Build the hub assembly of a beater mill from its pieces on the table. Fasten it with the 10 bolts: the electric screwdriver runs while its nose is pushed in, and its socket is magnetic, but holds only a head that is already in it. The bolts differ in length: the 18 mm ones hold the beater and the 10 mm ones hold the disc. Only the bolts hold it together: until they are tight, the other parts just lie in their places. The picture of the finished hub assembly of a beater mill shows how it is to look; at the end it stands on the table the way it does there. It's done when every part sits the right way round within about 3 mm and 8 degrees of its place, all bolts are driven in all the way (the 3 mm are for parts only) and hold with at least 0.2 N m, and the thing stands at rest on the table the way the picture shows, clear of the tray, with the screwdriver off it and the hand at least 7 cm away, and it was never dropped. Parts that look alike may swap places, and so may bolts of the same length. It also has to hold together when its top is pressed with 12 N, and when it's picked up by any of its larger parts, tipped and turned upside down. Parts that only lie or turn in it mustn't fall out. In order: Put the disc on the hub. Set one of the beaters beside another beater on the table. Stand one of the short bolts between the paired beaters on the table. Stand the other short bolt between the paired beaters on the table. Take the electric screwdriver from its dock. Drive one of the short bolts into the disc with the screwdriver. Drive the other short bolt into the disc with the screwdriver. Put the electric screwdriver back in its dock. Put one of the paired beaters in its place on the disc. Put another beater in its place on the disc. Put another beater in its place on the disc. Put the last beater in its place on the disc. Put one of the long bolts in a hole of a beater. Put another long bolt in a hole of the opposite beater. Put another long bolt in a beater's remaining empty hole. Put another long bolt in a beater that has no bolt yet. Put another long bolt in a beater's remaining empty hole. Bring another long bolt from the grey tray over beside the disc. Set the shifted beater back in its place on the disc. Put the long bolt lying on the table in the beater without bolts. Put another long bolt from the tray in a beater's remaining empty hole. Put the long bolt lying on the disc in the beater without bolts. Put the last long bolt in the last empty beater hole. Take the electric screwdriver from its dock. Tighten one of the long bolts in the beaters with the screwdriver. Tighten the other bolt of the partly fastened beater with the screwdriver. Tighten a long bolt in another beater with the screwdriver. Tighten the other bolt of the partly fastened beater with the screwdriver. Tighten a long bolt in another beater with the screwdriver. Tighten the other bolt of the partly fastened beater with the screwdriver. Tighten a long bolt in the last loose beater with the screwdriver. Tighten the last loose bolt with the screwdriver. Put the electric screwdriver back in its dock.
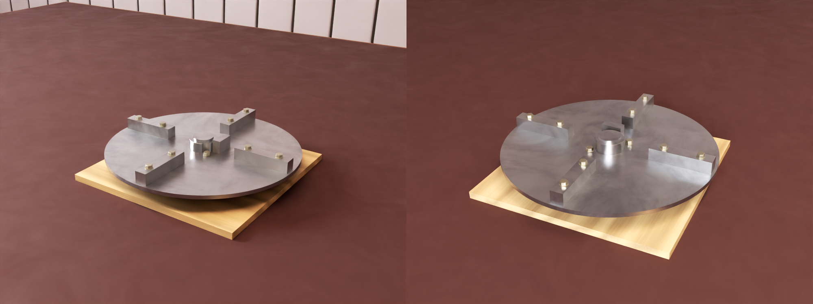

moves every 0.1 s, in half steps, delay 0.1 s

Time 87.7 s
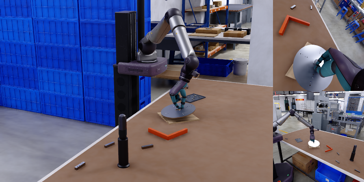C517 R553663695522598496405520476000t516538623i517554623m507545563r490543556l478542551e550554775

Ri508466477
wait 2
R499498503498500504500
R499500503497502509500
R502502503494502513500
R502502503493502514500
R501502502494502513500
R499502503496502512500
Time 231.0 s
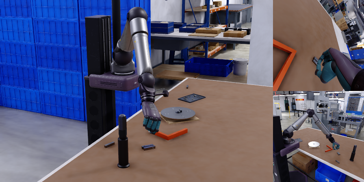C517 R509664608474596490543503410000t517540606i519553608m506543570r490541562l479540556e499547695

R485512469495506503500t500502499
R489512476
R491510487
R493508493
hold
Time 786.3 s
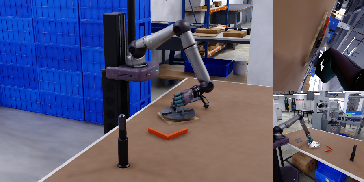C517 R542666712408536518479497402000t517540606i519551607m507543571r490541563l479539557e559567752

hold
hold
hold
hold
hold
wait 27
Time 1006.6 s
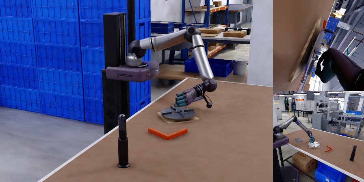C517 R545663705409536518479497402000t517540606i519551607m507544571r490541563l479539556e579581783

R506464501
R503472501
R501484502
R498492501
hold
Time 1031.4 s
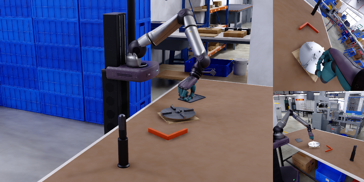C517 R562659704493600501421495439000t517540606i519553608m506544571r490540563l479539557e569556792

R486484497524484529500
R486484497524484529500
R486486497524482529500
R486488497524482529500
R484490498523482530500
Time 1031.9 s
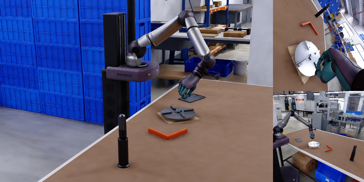C517 R559655704469593517431490428000t517540606i519553608m506543571r490540563l479539557e569558787

R484492498523482530500
R483494499522482529500
R481494501522482529500
R481494501522480529500
R481494501521480532500t500502499
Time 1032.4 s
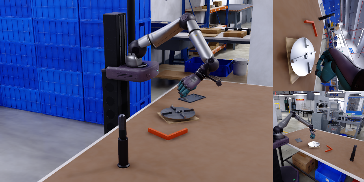C517 R555653704446580526444489418000t517540606i519553608m506543571r490540563l479539557e571562784

R481496501521480532500
R480500499520478530500
R480500499519478528500
R477502501517478529500
R477506501516478530500
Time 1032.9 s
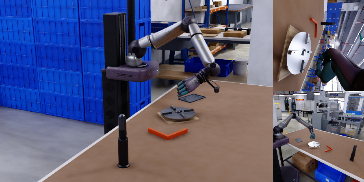C517 R550651704425560527461492408000t517540606i519553608m506543571r490540563l479539557e574567783

R475514502513478530500
R477522501511482527500
R479530502509484520500
R485536503504490514500
R489538502503494508500
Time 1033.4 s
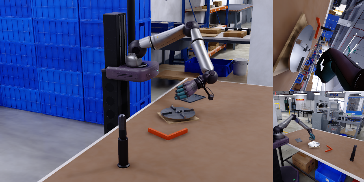C517 R545654704410540520477495403000t517540606i519553608m506543571r490540563l479539557e577574785

R496536501
R497530499
R497522499
R497516499
hold
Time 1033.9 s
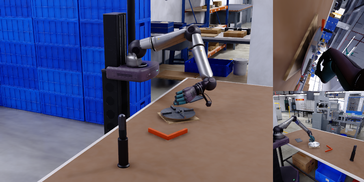C517 R544661705408536518479495402000t517540606i519553608m506543571r490540563l479539557e579580785

hold
R497500499
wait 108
R497502499
R497506499
R497510499
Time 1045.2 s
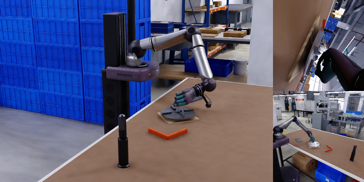C517 R543663704408536518479495402000t517540606i519553608m506543571r490540563l479539557e579581784

R499508498
R499506498
hold
R498502501
hold
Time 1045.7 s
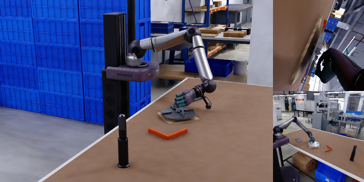C517 R544664704408536518479495402000t517540606i519553608m506543571r490540563l479539557e579582784

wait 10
R497506499
R497510499
R499510498
R500506500
R500502500t500501500
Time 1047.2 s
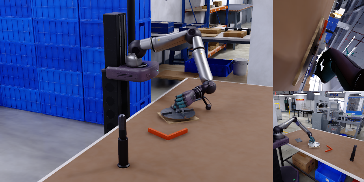C517 R544666704408536518479495402000t517540606i519552608m506543571r490540563l479539557e580583783

Rt501501500
hold
hold
hold
hold
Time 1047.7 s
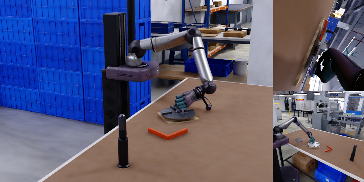C517 R544666704408536518479495402000t518540606i519552608m506543571r490540563l479539557e580583783

hold
hold
Rt500501499
hold
hold
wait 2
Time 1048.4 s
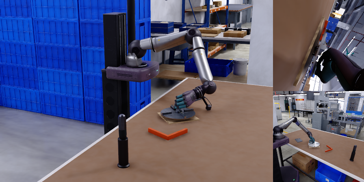C517 R544666704408536518479495402000t518540606i519552608m506543571r490540563l478539557e580583783

hold
hold
hold
hold
hold
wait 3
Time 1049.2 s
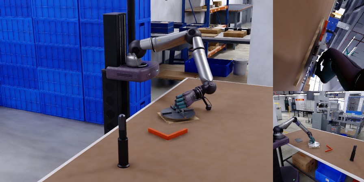C517 R544666704408536518479495402000t518540606i519552607m506543571r490540563l479539556e580583783

hold
hold
hold
hold
hold
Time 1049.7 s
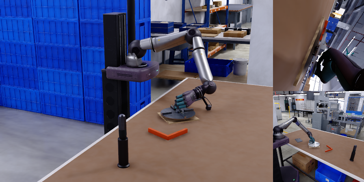C517 R544666704408536518479495402000t517540606i519552608m506543571r490540563l478539557e580583783

hold
hold
hold
hold
hold
hold
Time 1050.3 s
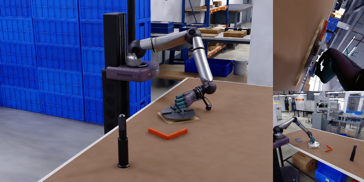C517 R544666704408536518479495402000t517540606i519552607m506543571r490540563l479539556e580583783

hold
hold
hold
hold
Rt500501500
hold
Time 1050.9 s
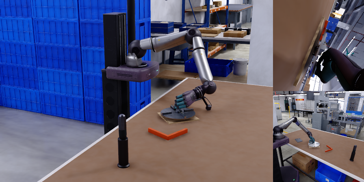C517 R544666704408536518479495402000t517540606i519552607m506543571r490540563l479539556e580583783

Rt500499500i500501500
Rt500496500i500504500
Rt500493501i499507500
Rt500495500i499507500m500500502r500500502l500500502
hold
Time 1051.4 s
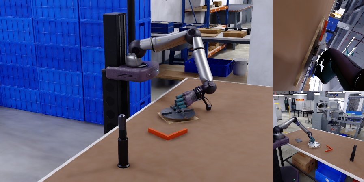C517 R544666704408536518479495402000t517536606i519556607m506543571r490540563l479539556e580583783

Rt500499500m500500503r500500502l500500502
hold
Rr500500501l500500501
R500498500
R504496499
R511490498499500496500
R517478496497500488500
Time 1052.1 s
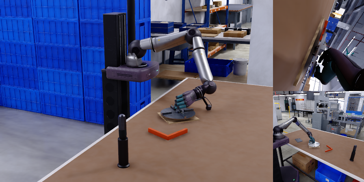C517 R544666704408536518479495402003t517533606i518560607m506543574r490540566l478539559e580583783

R520468494496500479500
R518460495494500470500
R514458496494500466500
R509466499494500470500e474434505
R504476499496500479500
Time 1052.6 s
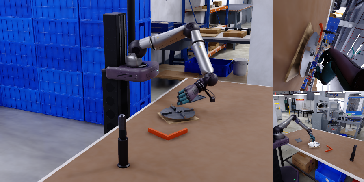C517 R549660703416551516479496402003t517533606i518560607m506543574r490540566l478539559e577573785

hold
hold
R500498500
hold
hold
hold
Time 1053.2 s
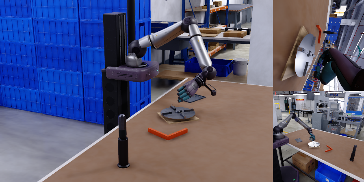C517 R550657703421559515478496402003t517533606i518560607m506543574r490540566l478539559e574567786

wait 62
R499496503499502498500
R504490509498502497500
R513482523497504492500t500501500
R522478540493508486500
R529478558490514478500t500502499i500499499
R533484571488518475500t501504498i501496498m500500498r500500498l500500499
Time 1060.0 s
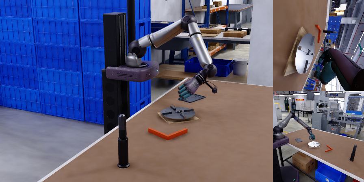C517 R552655707424563516476495403002t517534606i518560607m506543574r490540566l478539559e573563788

R538490578487520470500t501507497i501494497m500500497r500500497l501500497
R543494582486522468500t501509495i502491496m500500497r500500497
R543498582486522468500t501506497i501494498m500500497r500500497l501501497
R541504583486522468500t499495503i499504504m500500502r500500502l500500502
R540508584486522468500m500500504r500500502
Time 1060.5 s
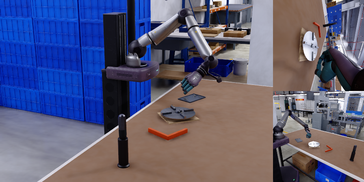C517 R562654724442580518460492409000t518541603i520553604m506543571r490540562l479539556e569555800

R541510583485522467500m500500502l500499503
R541512583485522467500t500499501i500501500m500500502r500500502
R541514586486522468500l500500501
R539516587486520468500m500500501
R539516583486520468500
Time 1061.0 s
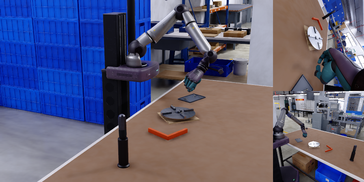C517 R572657743467593515444493418000t518536606i519557608m506543574r490540566l479539559e564550812

R537518581486520468500
R540520581486522468500
R541524583486522468500
R543528582486520468500
R538530575487518473500
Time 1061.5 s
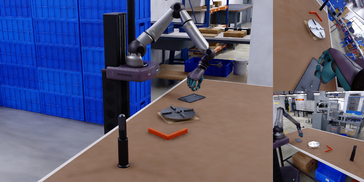C517 R583662761492599507430500428000t518537606i519557608m506543574r490540566l479539560e560549825

R532530565489516476500
R523528552491514480500
R517524539494510484500
R510522529496506491500
R506520520498502494500
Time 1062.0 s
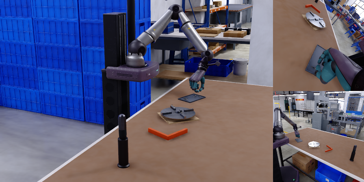C517 R591668775511599498423507437000t518537606i519557608m506543574r490540566l479539560e558552836

R503518512499502496500
R502514506
hold
R500504500
hold
